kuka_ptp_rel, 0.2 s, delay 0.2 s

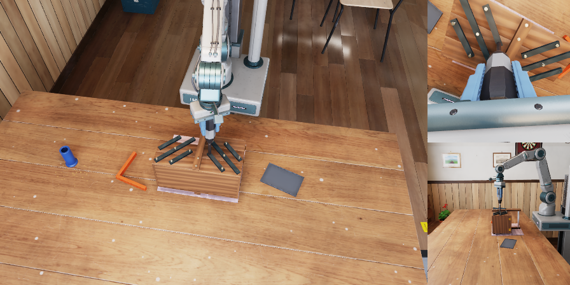R joints -16 11 -6 104 1 64 -23, 496 83 1080, 0 -1 -100, 55 -84 1, 34. Torso joints 507. Base. Camera 1179 246 1937, -59 -13 -80, -22 98 0

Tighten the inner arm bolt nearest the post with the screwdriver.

PTP_REL {A1 0.01, A2 0.06, A3 0.01, A4 0.11, A5 0.01, A6 -0.16, A7 0.00}
GRIP(24.2)
